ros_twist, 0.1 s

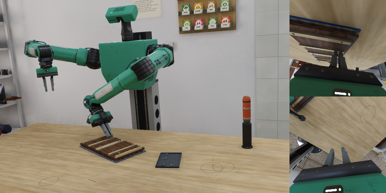R 482 -293 272, -1 0 -100, 70 -71 -1, 24. L 512 92 43, 27 61 -75, -91 41 0, 6. Base. Camera 1797 937 528, -88 -43 -19, -42 90 -8

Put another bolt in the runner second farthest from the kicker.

right_twist: {linear: {x: 0.000, y: 0.000, z: 0.000}, angular: {x: 0.00, y: 0.00, z: 0.00}}
right_gripper: {position: 0.024}
left_twist: {linear: {x: -0.001, y: 0.002, z: -0.017}, angular: {x: 0.00, y: 0.00, z: 0.00}}
left_gripper: {position: 0.000}
cmd_vel: {linear: {x: 0.000, y: 0.000}, angular: {z: 0.00}}
